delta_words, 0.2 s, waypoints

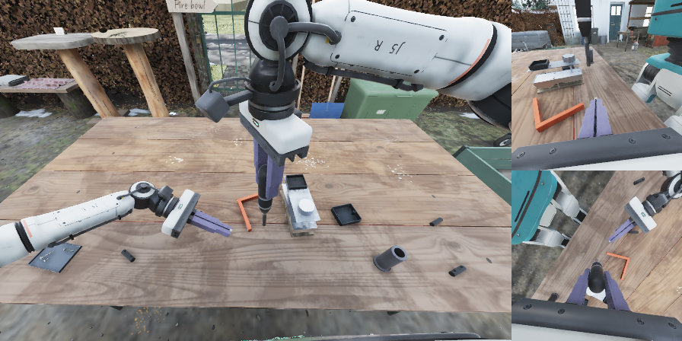R 23 281 229, 1 100 0, -45 1 89, 33. L -88 506 233, 88 43 -20, -18 -10 -98, 2. Base. Head -3 46. Camera 580, 0 72 69, 100 0 0

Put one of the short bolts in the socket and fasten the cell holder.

R left 6 down 13 away 1 ccw 1 tipleft 1 close 10 L right 44 away 1 tipaway 3 cw 2 tipright 4 open 1 E501500
